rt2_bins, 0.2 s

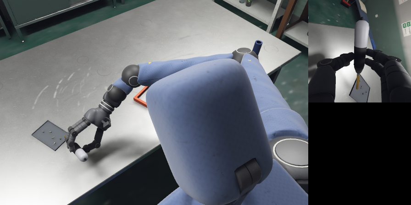R 602 158 91, -34 82 -46, 27 56 79, 26, tips 0 -25 176, 15 24 177, -15 24 177. Base. Camera -23 142 997, 58 -30 -76, -45 -89 0

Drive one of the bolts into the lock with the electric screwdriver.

0 126 137 119 127 124 132 235 128 128 128 128 128 128 128 128 128 128 128 128
